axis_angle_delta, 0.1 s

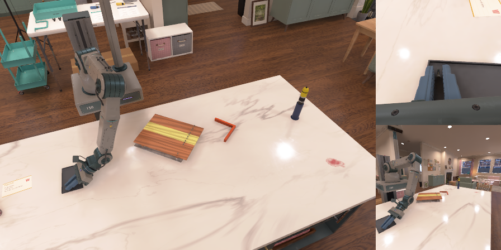R 490 -252 18, 9 -86 -51, -99 -11 0, 12. Base. Camera 1300 31 1047, -66 26 -70, 38 92 -1

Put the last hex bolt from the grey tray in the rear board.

position: 0.0 0.0 -0.1; gripper: 0.0
base: 0.0 0.0 0.0
